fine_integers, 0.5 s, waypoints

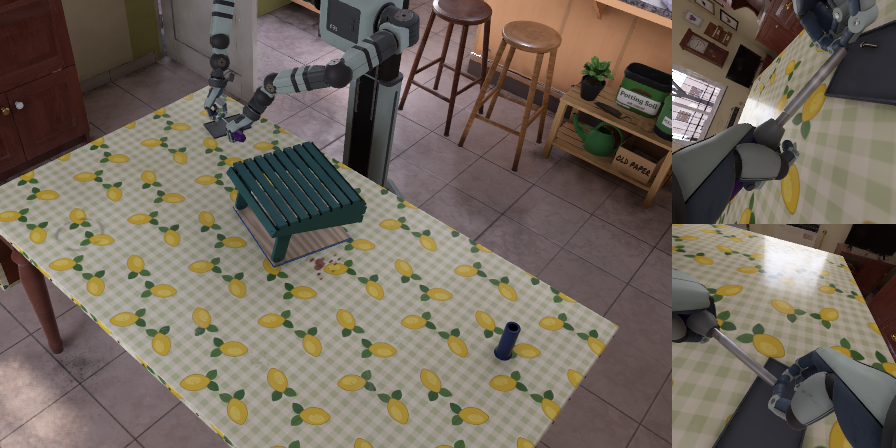R 515 -211 45, -13 55 -83, 89 -30 -34, 0, tips 16 34 90, 16 44 91, 6 38 53, -8 36 47. L 576 -78 36, 15 12 -98, -88 48 -7, 0, tips 30 -53 87, 17 -30 59, 5 -29 58, -8 -27 54. Base. Camera 1823 1338 1449, -58 -44 -69, -65 75 7
51532,-21078,4461,-21466,-14065,-2614,0,1585,3429,9030,1606,4408,9118,553,3758,5253,-808,3580,4733,57553,-7792,3587,-15173,25308,425,0,2962,-5280,8662,1677,-3016,5863,516,-2926,5786,-754,-2667,5351,0,0,0

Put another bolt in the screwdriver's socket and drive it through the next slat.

51503,-21113,4546,-21525,-14138,-2681,12,1692,4727,8404,1985,2828,7624,552,3741,5288,-805,3583,4726,57535,-7781,3697,-15202,25344,383,0,2850,-5387,8605,1791,-3809,4853,426,-3827,4987,-796,-3561,4351,10,15,0
